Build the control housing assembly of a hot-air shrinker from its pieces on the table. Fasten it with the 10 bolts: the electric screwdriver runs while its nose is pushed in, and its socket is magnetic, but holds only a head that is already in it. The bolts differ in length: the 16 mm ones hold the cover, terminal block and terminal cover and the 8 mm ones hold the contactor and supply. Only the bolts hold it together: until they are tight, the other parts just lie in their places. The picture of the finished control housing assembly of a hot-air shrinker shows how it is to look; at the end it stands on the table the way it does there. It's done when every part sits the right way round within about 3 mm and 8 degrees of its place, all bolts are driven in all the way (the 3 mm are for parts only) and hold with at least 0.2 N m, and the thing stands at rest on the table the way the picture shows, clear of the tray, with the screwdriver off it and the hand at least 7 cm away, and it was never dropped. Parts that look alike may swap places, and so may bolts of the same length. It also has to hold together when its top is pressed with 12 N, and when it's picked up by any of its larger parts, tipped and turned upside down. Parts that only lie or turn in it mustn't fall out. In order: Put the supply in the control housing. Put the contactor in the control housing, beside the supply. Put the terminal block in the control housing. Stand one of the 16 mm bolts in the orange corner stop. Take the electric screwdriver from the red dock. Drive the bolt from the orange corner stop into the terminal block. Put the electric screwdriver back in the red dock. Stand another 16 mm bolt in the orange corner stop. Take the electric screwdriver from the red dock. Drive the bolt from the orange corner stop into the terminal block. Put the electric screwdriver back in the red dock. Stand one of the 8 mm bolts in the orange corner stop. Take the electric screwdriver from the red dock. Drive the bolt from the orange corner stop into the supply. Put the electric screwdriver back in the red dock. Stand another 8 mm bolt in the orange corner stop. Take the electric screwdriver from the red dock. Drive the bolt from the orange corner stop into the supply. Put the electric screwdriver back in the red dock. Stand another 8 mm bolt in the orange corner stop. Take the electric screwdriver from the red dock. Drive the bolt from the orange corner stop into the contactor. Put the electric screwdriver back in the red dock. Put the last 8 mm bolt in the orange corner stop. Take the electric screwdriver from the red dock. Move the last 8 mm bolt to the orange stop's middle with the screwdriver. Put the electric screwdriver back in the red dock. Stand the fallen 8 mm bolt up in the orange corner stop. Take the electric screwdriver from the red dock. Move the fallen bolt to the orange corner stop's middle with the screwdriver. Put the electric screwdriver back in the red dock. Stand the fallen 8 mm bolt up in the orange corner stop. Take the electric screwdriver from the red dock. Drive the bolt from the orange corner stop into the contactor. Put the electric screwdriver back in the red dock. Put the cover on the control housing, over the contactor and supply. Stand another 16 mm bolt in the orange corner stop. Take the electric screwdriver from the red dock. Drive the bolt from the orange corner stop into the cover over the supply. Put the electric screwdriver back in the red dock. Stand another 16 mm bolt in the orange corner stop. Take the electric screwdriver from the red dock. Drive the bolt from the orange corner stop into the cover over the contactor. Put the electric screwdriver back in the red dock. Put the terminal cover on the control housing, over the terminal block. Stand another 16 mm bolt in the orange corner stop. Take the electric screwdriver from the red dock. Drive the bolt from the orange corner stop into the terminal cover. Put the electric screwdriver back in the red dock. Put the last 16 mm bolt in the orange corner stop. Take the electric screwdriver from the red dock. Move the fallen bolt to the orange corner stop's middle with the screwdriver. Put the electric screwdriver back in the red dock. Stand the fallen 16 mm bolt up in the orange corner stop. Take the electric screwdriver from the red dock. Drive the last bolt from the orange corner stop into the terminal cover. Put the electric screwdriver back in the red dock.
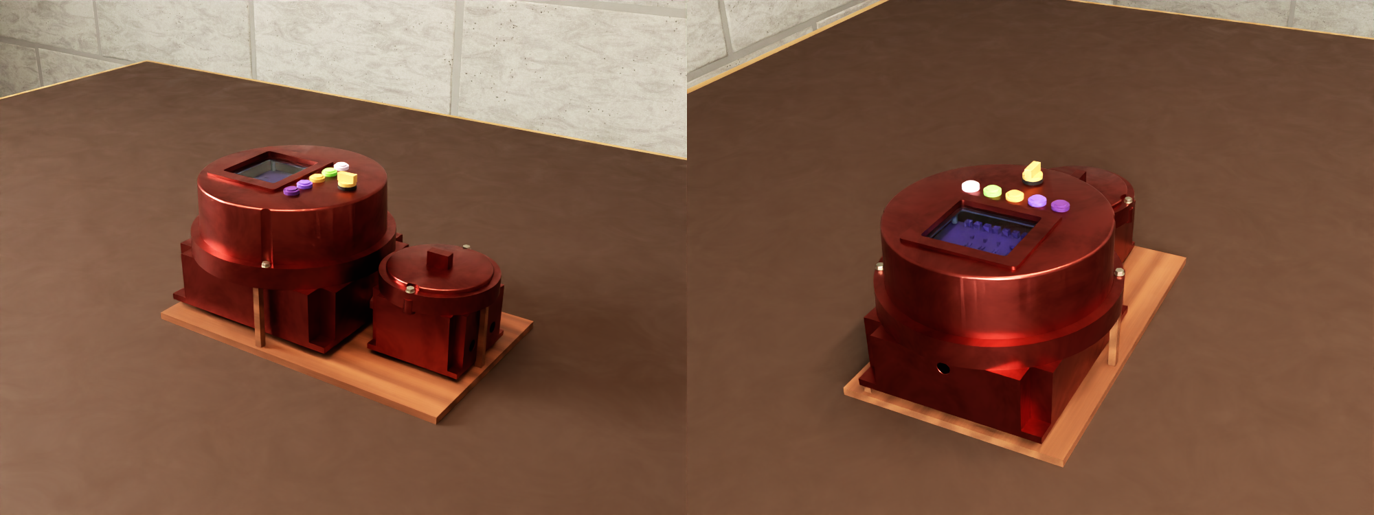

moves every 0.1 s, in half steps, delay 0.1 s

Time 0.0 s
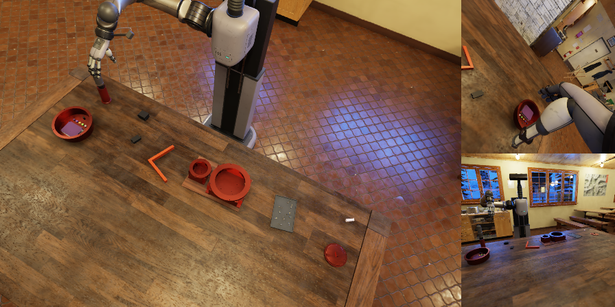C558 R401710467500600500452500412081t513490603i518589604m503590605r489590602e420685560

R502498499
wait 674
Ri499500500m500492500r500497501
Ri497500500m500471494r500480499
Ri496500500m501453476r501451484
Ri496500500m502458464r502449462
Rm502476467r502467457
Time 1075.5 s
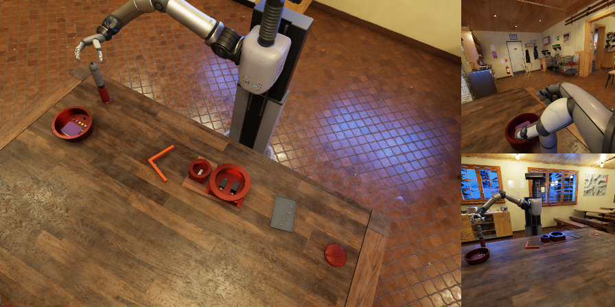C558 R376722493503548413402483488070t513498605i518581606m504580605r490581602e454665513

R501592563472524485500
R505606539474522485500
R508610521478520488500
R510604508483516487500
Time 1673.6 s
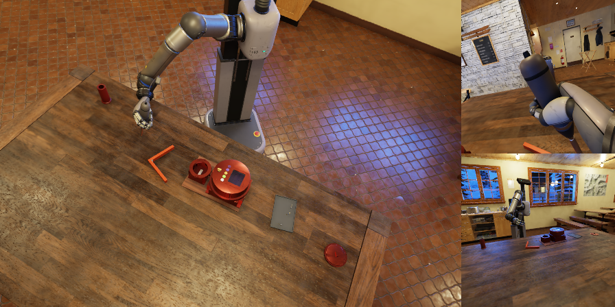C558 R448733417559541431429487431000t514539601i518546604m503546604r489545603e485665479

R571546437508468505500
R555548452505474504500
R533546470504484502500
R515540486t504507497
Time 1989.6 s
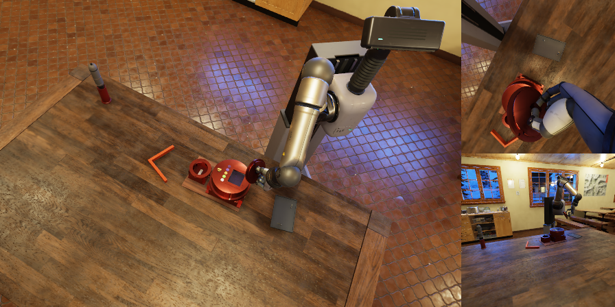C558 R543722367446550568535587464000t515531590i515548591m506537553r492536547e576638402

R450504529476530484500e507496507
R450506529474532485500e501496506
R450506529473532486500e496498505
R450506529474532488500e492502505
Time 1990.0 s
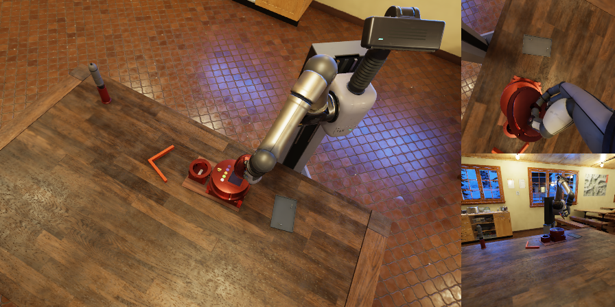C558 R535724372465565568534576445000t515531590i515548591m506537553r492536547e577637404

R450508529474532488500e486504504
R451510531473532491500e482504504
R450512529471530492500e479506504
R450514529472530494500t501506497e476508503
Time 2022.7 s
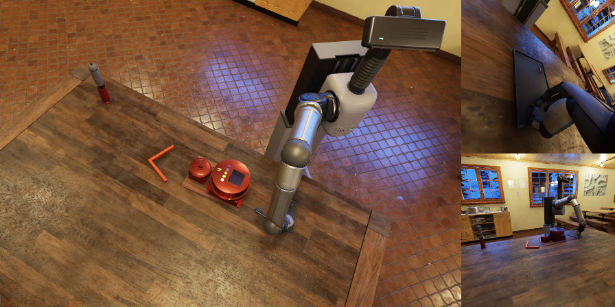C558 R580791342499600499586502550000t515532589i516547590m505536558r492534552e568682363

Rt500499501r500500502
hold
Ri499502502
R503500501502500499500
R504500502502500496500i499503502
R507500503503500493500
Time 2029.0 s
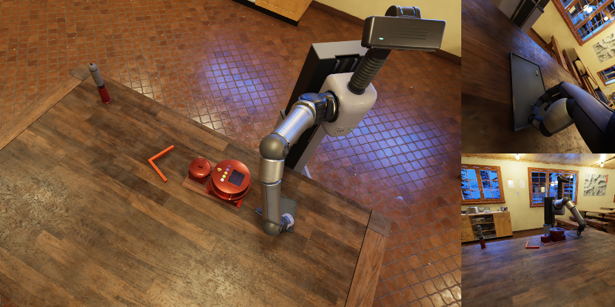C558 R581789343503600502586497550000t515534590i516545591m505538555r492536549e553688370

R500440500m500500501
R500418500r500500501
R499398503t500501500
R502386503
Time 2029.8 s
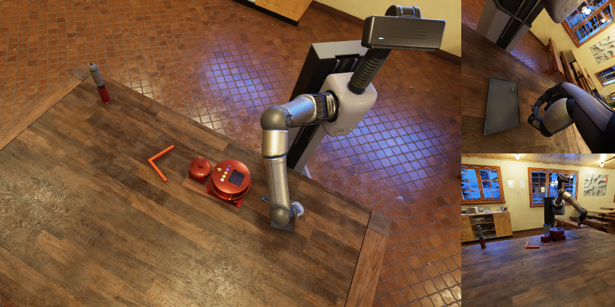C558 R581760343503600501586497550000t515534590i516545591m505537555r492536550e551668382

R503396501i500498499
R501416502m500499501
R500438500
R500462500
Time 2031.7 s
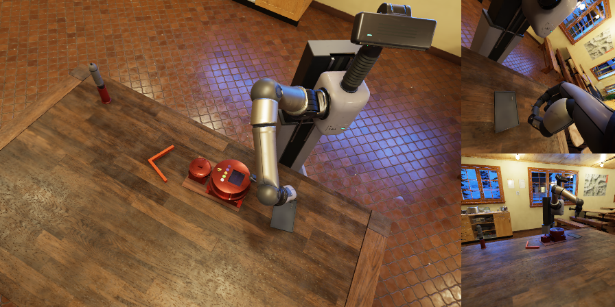C558 R564736349503600502590497542000t515534590i516545591m505536556r492535550e539658400

B479460432
B478457427
B477455424
B476455423
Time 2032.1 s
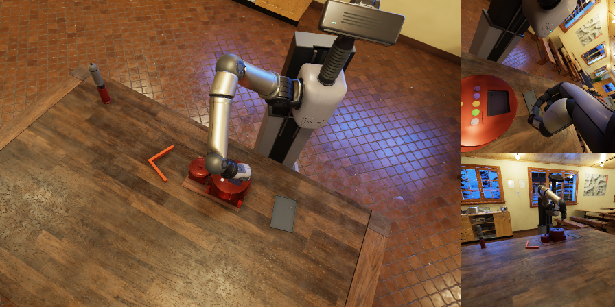C558 R527736371503600501597496523000t515534590i516545591m505536556r492535550e512658426

B476455424
B477457427
B479460432
B481464439
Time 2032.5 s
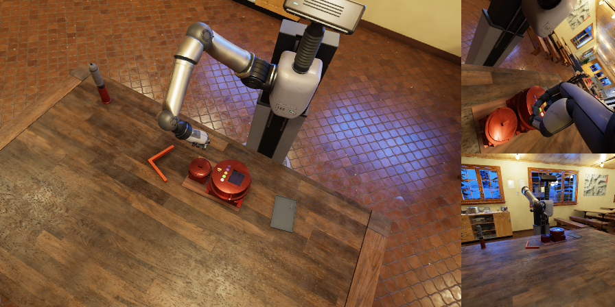C558 R490736404504600500600496501000t515534590i516545591m505536556r492535550e489657460

B484469448
R503498498 B487474457
B491481468
B494488480
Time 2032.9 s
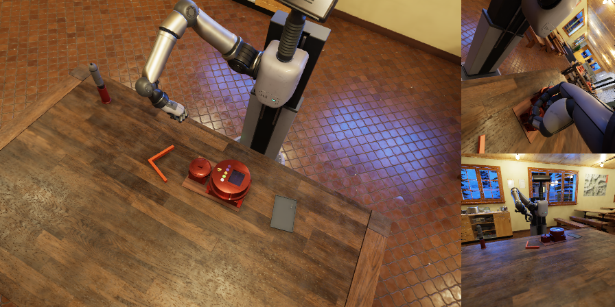C558 R470736432504600499599496484000t515534590i516545591m505536556r492535550e478657488

hold
hold
hold
hold
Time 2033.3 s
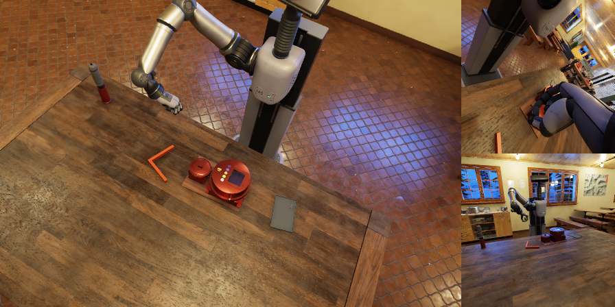C558 R466736439503600499598497481000t515534590i516545591m505536556r492535550e476657494

hold
hold
hold
hold
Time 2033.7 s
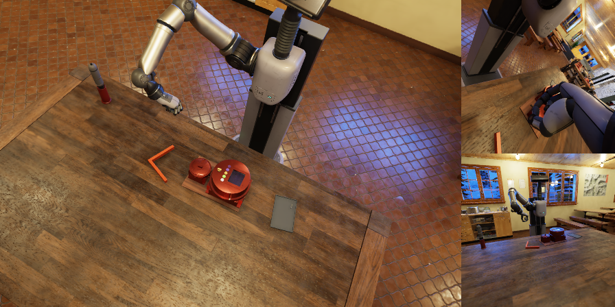C558 R466736439503600499598497481000t515534590i516545591m505536556r492535550e476658494

hold
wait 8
R501502497500504500500
R497508492500508500500
R493516488500516500500
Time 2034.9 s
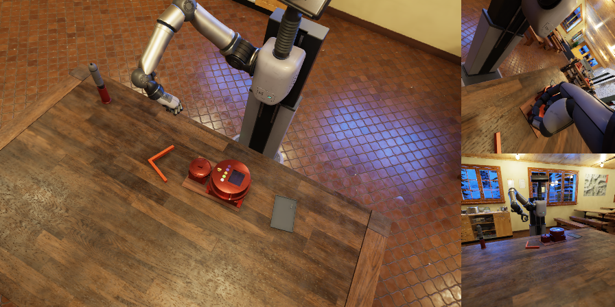C558 R466736438503600499598497480000t515534590i516545591m505536556r492535550e476658494

R488524481500524500500t499501500
R482532476500534500500
R479538470500540500500
R478542469500544500500
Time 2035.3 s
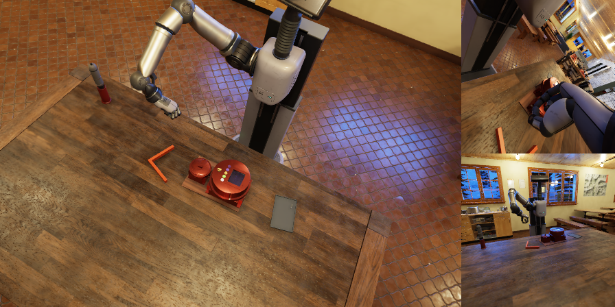C558 R464740436504600499594496467000t515534590i516545591m505536556r492535550e475660493

R478542469498544501500
R478542469499544503500
R480540468499544503500
R480540468500546500500
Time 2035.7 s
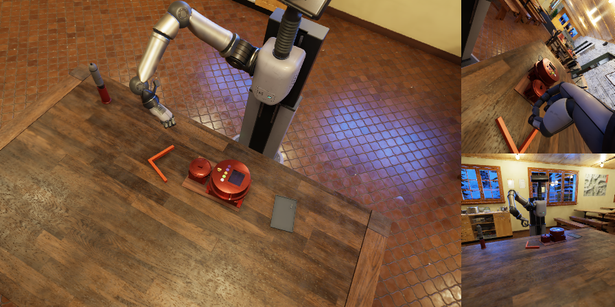C558 R459748430503600498582496443000t514534590i516545591m505536556r492535550e472663491

R480542468500546500500
R478542469500546500500
R481542469498544501500
R481544469498544501500
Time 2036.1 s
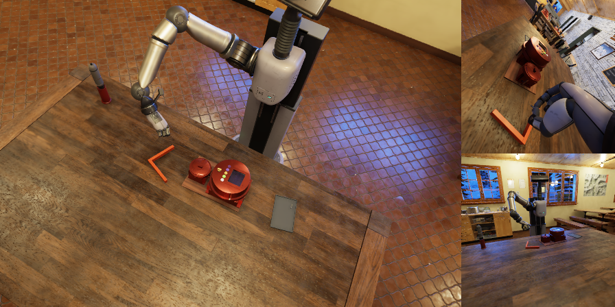C558 R455756424503600498563497422000t514534590i516545591m505536556r492535550e470667489

R479544470498544501500
R478544472500546500500t501502499
R478544469500546500500
R480542468501544502500
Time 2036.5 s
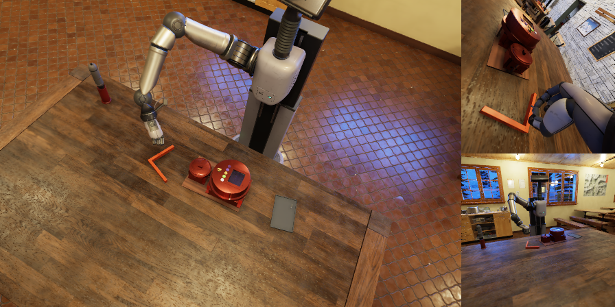C558 R451764419502600497539496408000t514534590i516545591m505536556r492535550e468671487

R480540468499544503500
R478540469498544501500
R479540470498544501500
R481540474500536500500
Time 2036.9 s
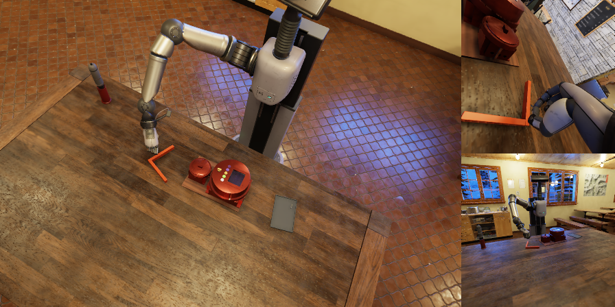C558 R447772413501600497512497401000t515534590i516545591m505536556r492535550e466676483

R487538480501528502500
R493536488500518500500
R499536494498508501500
R502528499
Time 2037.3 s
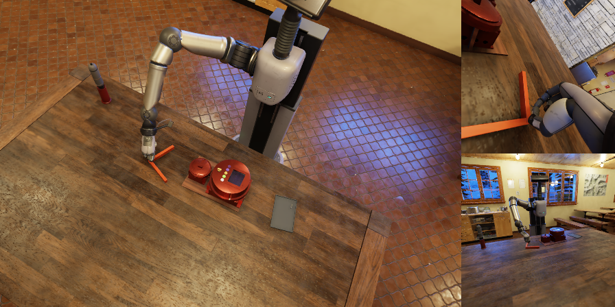C558 R444779409500600497493497400000t515534590i516545591m505536556r492535550e465682479

R502516499
hold
hold
hold
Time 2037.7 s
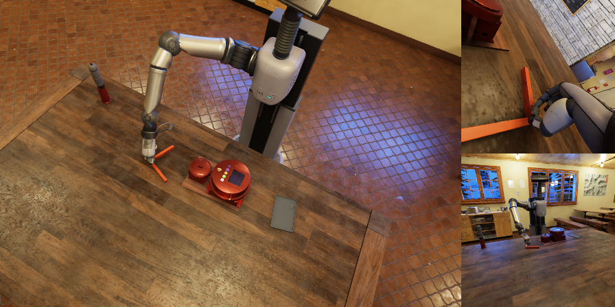C558 R444783409500600496492496400000t515534590i516545591m505536556r492535550e464685479

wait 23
R501500502
R498502504
R496504505
R494506506
R495508503
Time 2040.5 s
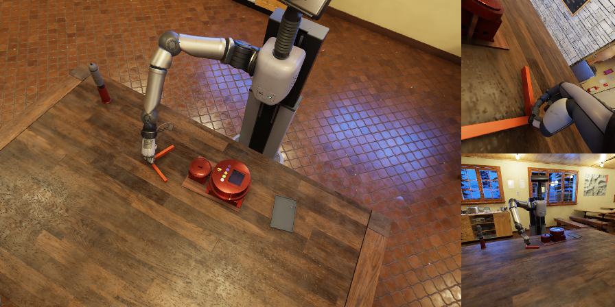C558 R443784410500600496492496400000t515534590i516545591m505536556r492535550e463686480

R497508502
R498508501
R500508500
R502506499
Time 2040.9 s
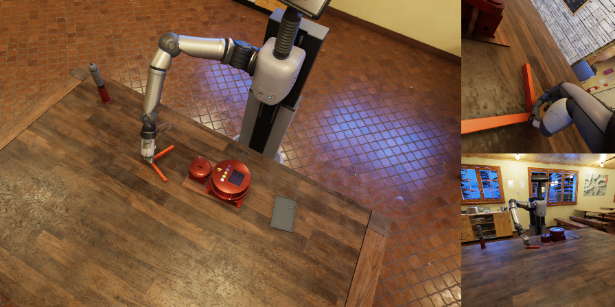C558 R442785410500600496492496400000t515534590i516545591m505536556r492535550e463688480

R502504499
R503504501
R503504501
R503504501
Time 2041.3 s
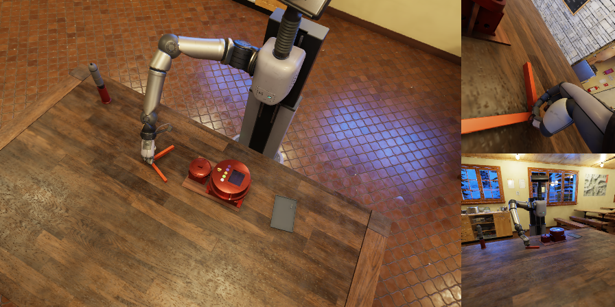C558 R442787410500600496492496400000t515534590i516545591m505536556r492535550e463689480

R500506500
hold
R503498501
hold
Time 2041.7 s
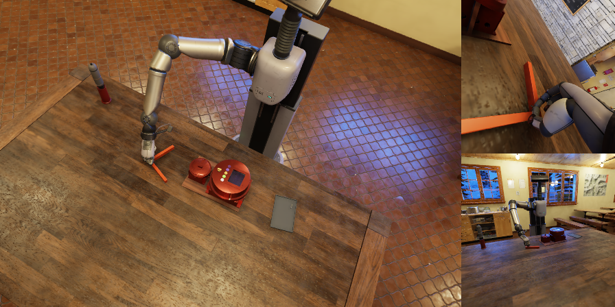C558 R442787410500600496492496400000t515534590i516545591m505536556r492535550e463690480

hold
hold
hold
hold
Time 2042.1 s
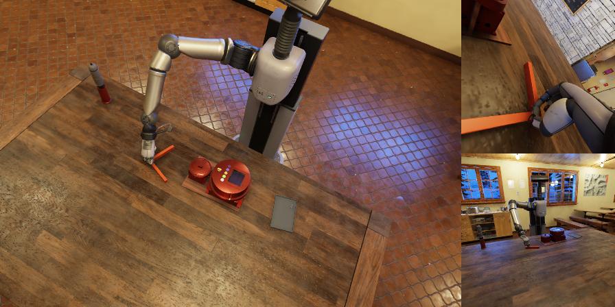C558 R442787410500600496492496400000t515534590i516545591m505536556r492535550e463689480

hold
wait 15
Rt500501500
Ri500499500
Rt500499500i500501500
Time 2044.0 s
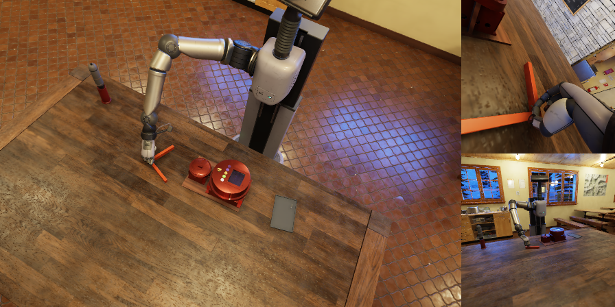C558 R442787410500600496492496400000t515534590i516545591m505536556r492535550e463689480

hold
hold
hold
hold
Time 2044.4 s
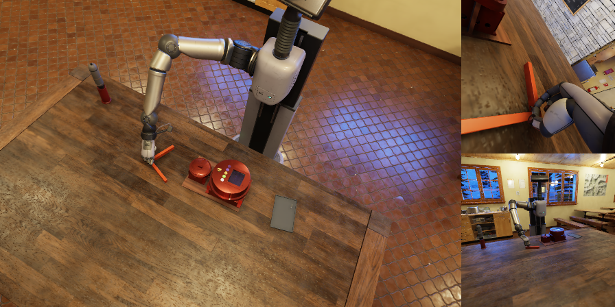C558 R442787410500600496492496400000t515533590i516545591m505536556r492535550e463689480

hold
hold
R504498500
hold
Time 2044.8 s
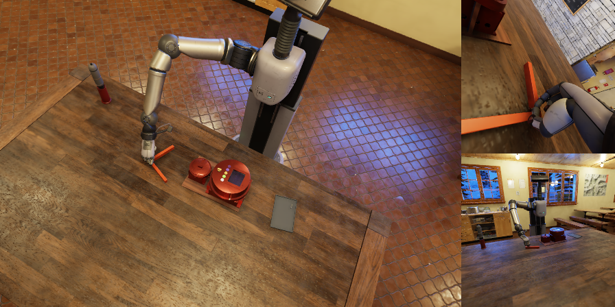C558 R442787410500600496492496400000t515533590i516546591m505537556r492535550e463689480

hold
hold
R504500500
Ri500501500m500500502r500499502
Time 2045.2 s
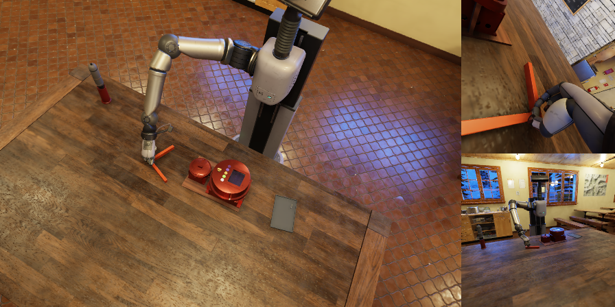C558 R443787410500600496492496400000t515533590i516546591m505537556r492535550e463689480

Rt500499500m500499503r500499504
R503498501t500499501i500502501
Rm500500502
R503498498t500499501
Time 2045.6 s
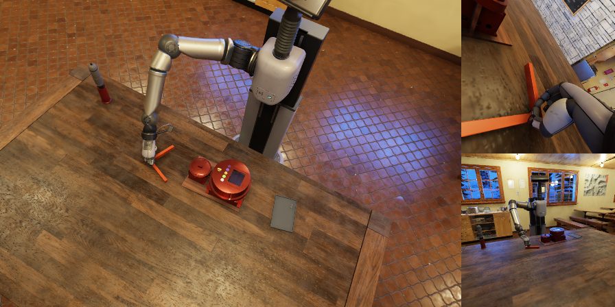C558 R443787410500600496492496400000t515533590i516546591m505536559r492534553e463689480

Ri499501500
Ri499500500
hold
Rt500504500i501496500m500501503r500500502
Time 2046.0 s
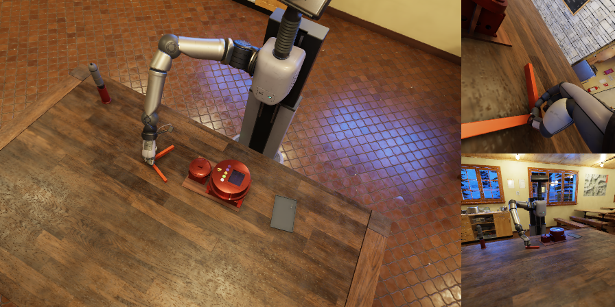C558 R443787410500600496492496400000t515532590i515547591m505536560r492534554e463689480

hold
Rt500504500i501496500
Rt500501499i500498499m499500500
Rt500502499i500498499m500500497r500500498
hold
R501498502t500502499i500498499m500500498
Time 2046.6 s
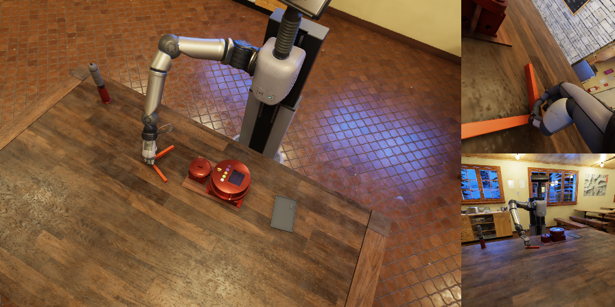C558 R443787410500600496492496400000t515535590i516544592m505537562r492534555e463689480

Rt500500499i500500499m500500501
Rt500497500i500503500r500500502
Rt500496500i500504500m500500502
hold
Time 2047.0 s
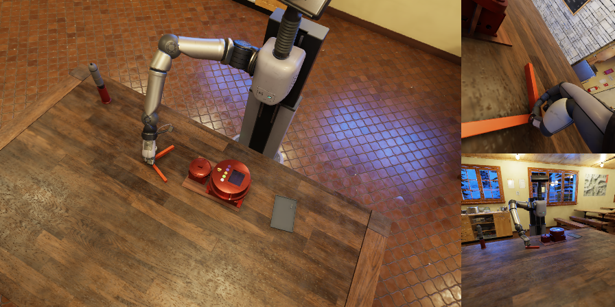C558 R443787410500600496492496400000t515534590i516545591m505537561r492534554e463689480

hold
Rt500496500i499502500
hold
Rt500495500i499503500
